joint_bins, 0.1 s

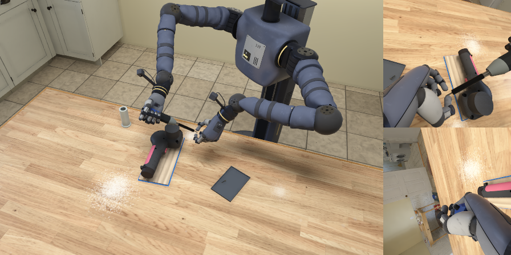R joints 108 10 -130 81 158 20 107, 701 109 281, 40 88 25, 63 -7 -77, 0, tips 37 65 102, 20 37 70, 6 36 70, -9 32 68, -22 29 65. L joints 91 60 -106 127 43 -56 150, 520 146 146, 28 -72 -64, -69 -61 39, 3, tips 18 -34 106, 18 -61 108, 6 -43 74, -10 -40 66, -21 -39 59. Torso joints 630. Base. Camera 992 856 1016, -38 -60 -70, -84 53 0

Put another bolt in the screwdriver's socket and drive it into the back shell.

128 129 129 127 127 126 128 0 128 128 128 128 128 128 128 128 128 128 128 128 128 128 128 129 133 128 130 130 130 124 10 128 128 128 128 128 128 128 128 128 128 128 128 128 128 128 128 128 128 128
